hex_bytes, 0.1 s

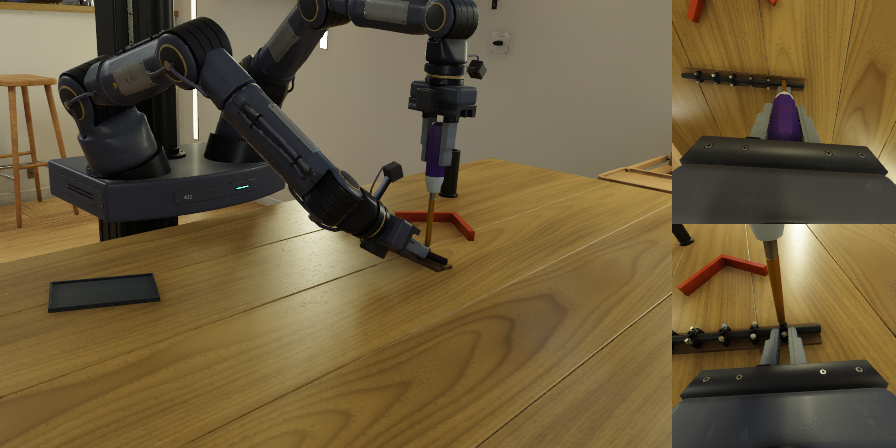R 159 373 1059, 68 53 51, 60 0 -80, 11. L 180 211 1076, -1 100 0, 60 0 -80, 31. Base. Camera 397, 1 30 95, 100 -5 0

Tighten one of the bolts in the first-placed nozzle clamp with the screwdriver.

800800800800800800ECF7FF803817800800800FFF800800800
